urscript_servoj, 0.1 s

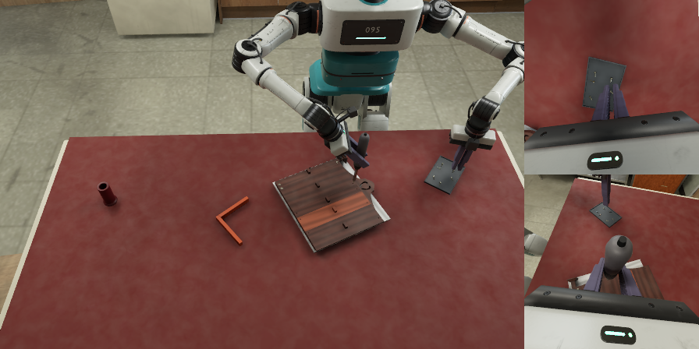R joints 99 38 -106 86 -49 54 122, 521 -47 165, -1 65 -76, 100 0 -1, 31. L joints 70 59 -76 102 -102 86 -153, 464 309 52, 5 -1 -100, 26 97 0, 8. Torso joints 313. Base. Camera 1405 -359 1235, -61 -1 -79, 0 100 -2
servoj([1.7197, 0.6595, -1.8454, 1.4994, -0.8478, 0.9347, 2.1370]) # right
rq_move(193) # right
servoj([1.2160, 1.0350, -1.3284, 1.7879, -1.7846, 1.5040, -2.6649]) # left
rq_move(239) # left
set_torso([0.313])
set_base([0.000, 0.000, 0.0000])

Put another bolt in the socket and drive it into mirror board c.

servoj([1.7215, 0.6605, -1.8453, 1.5008, -0.8474, 0.9356, 2.1375]) # right
rq_move(254) # right
servoj([1.1880, 1.0368, -1.3384, 1.7792, -1.8031, 1.4661, -2.6778]) # left
rq_move(237) # left
set_base([0.000, 0.000, 0.0002])
